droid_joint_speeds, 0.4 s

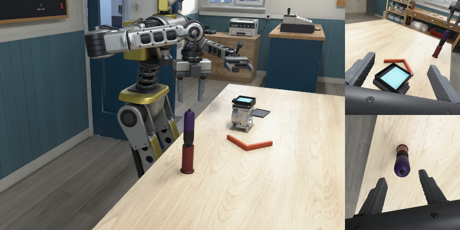R joints 100 98 -90 118 94 -99 77, 303 -436 1020, 0 0 -100, 83 56 0, 54. L joints -18 70 -5 127 -35 29 -88, 364 160 1006, 42 -90 -15, -91 -42 0, 90. Torso joints 429. Base. Camera 616 -1488 1338, -31 89 -33, 94 34 3

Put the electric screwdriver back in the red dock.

done
